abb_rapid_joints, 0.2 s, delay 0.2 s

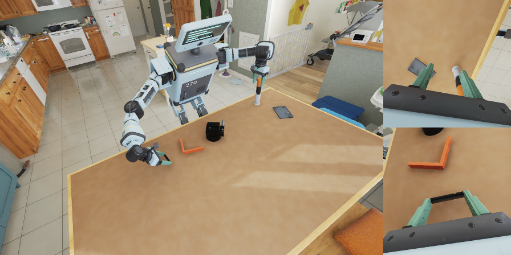R joints 90 60 -67 48 123 -95 -108, 511 -481 806, -7 70 -71, 100 5 -4, 74. L joints 126 59 -78 115 101 -104 148, 447 283 1009, 0 0 -100, -100 1 0, 60. Torso joints 377. Base. Camera 1265 -639 1617, -70 33 -63, 50 86 -11
T_ROB_R: MoveAbsJ [89.6,59.9,-67.4,48.2,123.2,-94.6,-108.5], vmax, fine, tool0;
T_ROB_R: g_MoveTo 74.3;
T_ROB_L: MoveAbsJ [125.7,58.5,-78.1,115.0,100.9,-104.3,147.6], vmax, fine, tool0;
T_ROB_L: g_MoveTo 60.4;
Set_torso [376.6];
Set_base [0.0,0.0,0.0];

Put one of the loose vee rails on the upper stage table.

T_ROB_R: MoveAbsJ [93.9,61.9,-69.2,61.5,122.4,-95.3,-71.9], vmax, fine, tool0;
T_ROB_R: g_MoveTo 64.5;
Set_base [0.0,0.1,0.0];
